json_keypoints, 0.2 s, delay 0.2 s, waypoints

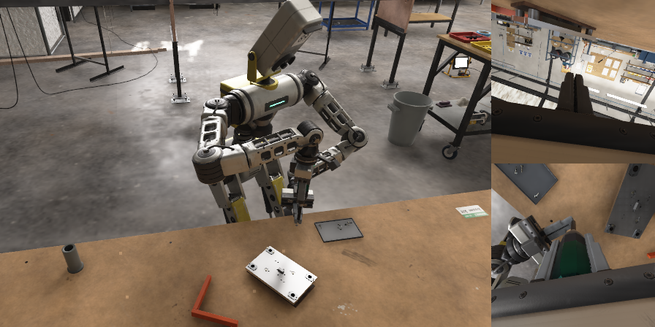R 400 -159 214, 2 1 -100, 53 -85 0, 35. L 392 -153 90, 70 -70 -11, 71 71 0, 2. Base. Camera 944 -883 925, -62 55 -57, 65 76 2
{"right": {"points": [397.9, -160.0, 333.9, 385.6, -136.0, 213.8, 414.5, -182.4, 214.0]}, "left": {"points": [308.1, -68.7, 104.2, 400.1, -145.2, 90.5, 384.8, -160.5, 90.4]}, "base": [0.0, 0.0, 0.000]}

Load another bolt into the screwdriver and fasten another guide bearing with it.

{"right": {"points": [399.2, -159.8, 333.9, 388.4, -140.0, 213.9, 411.7, -178.4, 213.9]}, "left": {"points": [307.7, -69.2, 104.5, 402.6, -142.9, 90.7, 381.6, -164.0, 90.9]}, "base": [0.0, 0.0, -0.001]}
